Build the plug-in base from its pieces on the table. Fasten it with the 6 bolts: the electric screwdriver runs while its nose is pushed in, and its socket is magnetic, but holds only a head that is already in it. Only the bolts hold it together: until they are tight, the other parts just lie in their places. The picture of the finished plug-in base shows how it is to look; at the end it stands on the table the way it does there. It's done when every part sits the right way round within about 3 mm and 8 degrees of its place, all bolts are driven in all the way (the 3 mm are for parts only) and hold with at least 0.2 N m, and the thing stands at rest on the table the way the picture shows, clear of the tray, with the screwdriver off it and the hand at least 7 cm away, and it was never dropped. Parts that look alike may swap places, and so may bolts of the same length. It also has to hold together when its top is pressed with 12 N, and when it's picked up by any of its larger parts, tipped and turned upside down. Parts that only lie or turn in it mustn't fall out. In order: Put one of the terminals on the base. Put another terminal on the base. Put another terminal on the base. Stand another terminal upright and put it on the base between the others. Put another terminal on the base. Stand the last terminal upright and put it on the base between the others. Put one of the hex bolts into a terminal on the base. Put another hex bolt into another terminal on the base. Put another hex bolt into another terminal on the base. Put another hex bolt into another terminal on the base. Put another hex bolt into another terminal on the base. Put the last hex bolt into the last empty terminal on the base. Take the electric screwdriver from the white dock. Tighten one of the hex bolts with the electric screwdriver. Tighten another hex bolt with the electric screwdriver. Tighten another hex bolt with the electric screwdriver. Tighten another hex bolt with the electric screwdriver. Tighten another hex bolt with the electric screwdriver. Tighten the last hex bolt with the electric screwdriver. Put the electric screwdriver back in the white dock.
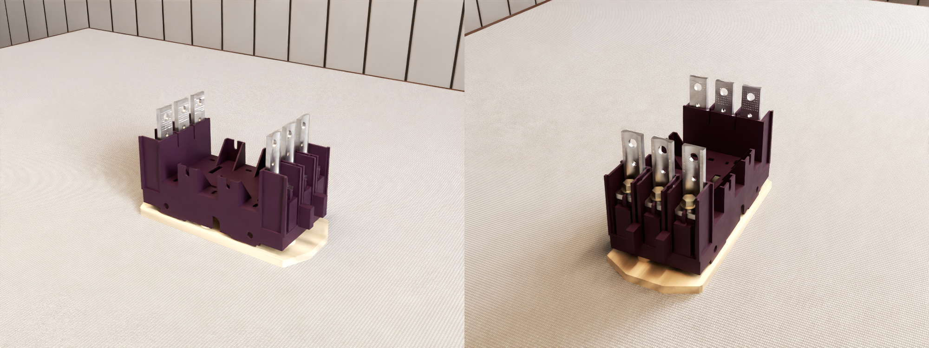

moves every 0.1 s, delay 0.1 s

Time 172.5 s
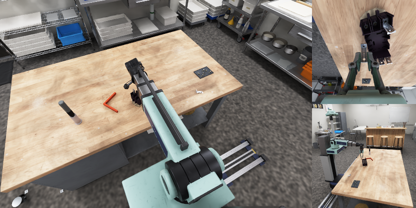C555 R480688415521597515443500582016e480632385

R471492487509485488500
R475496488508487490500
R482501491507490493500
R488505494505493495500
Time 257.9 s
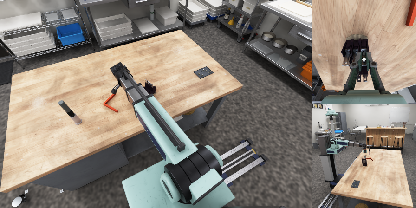C555 R457696417515598516427500568010e462638386

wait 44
R500501501
R501503501
R502505502500500501500
R502506503501500501500
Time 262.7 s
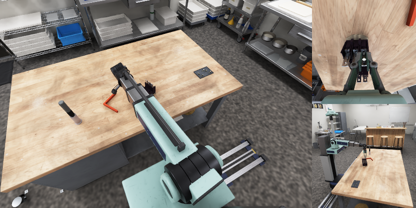C555 R457697417514598516427500568010e462638387

R502506502
R501506502501500501500
R501505501
hold
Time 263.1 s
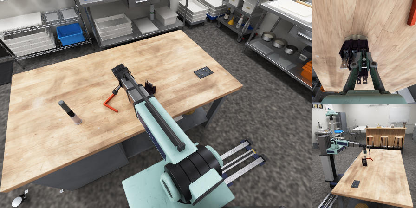C555 R458699418513598517427498568010e463641387

R501502500
R501501501
hold
R499501501
hold
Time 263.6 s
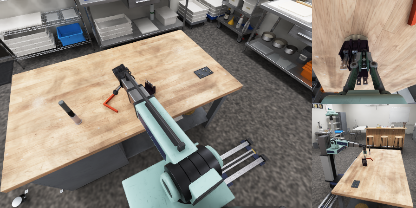C555 R458699418513598516427498568010e463641387

R498501501
R499501500
R499501499
hold
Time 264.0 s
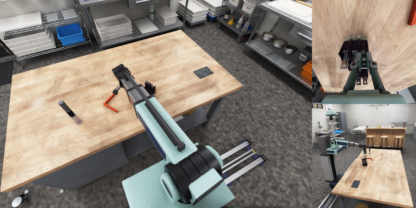C555 R458699418513598516427498568010e463641387

R500501499
R501500499
R502500499
R502500500
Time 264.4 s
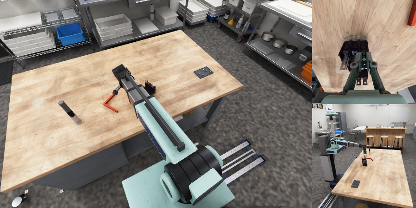C555 R458700418513598517427498568010e463641387

hold
R501500501
R500500502
hold
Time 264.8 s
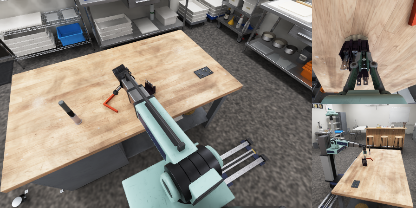C555 R458700418513598517427498568010e463641387

hold
R500501500
hold
R499502500
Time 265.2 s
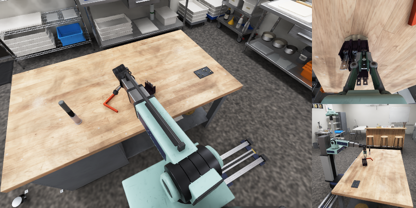C555 R458700418513598516427498568010e463641387

hold
R499501500
hold
hold
hold
hold
R499501500
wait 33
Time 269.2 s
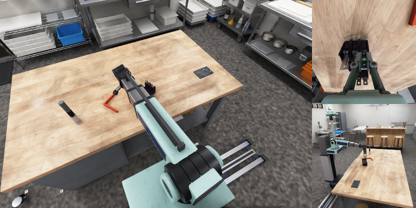C555 R458700418513598517427498568010e463641387

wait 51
R499501500500500500515
R499501500500500500510
hold
hold
hold
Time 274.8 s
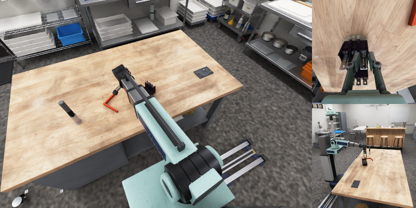C555 R458700418513598517427498568025e463641387

hold
hold
hold
hold
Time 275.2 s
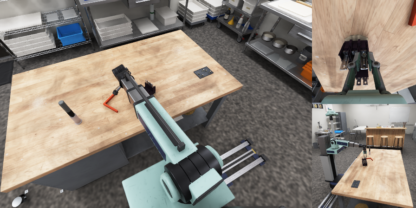C555 R458700418513598517427499568021e463641387

R500500501
R499498501
R499493500
R500488499500500501500
